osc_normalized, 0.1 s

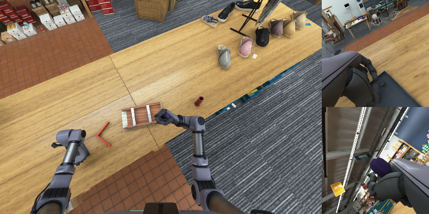R 350 34 1085, -52 83 19, 79 39 47, 0, tips 35 64 102, 21 39 66, 5 38 66, -11 34 62, -26 31 59. L 183 548 776, -9 22 -97, 90 43 1, 0, tips 16 -36 109, 22 -57 110, 5 -43 74, -11 -40 66, -27 -37 60. Base. Head 0 69. Camera 216 0 1645, 36 0 -93, 0 -100 0

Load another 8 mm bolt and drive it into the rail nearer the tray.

[0.000, 0.000, 0.000, 0.000, 0.000, 0.000, 1.00, 0.000, 0.000, 0.000, 0.000, 0.000, 0.000, 0.000, 0.000, 0.000, 0.000, 0.000, 0.000, 0.000, 0.000, 0.000, -0.003, 0.012, -0.029, 0.000, 0.000, 0.000, 1.00, 0.000, 0.000, 0.000, 0.000, 0.000, 0.000, 0.000, 0.000, 0.000, 0.000, 0.000, 0.000, 0.000, 0.000, 0.000, 0.000, 0.000, 0.000, 0.000, 0.000]
